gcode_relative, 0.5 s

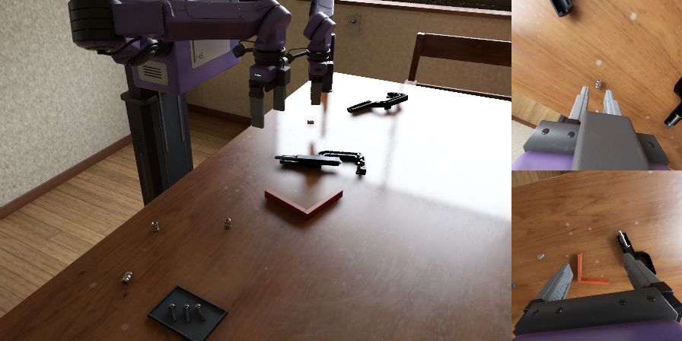R 440 -220 182, 0 0 -100, 0 100 0, 94. L 412 135 84, 0 1 -100, 44 -90 -1, 30. Camera 874 -1033 600, -43 73 -53, 87 50 -1

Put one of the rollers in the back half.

T2 G91 G1 X-2.6 Y-11.6 Z-35.7 A-0.3 B-0.2 C2.1 S30.1
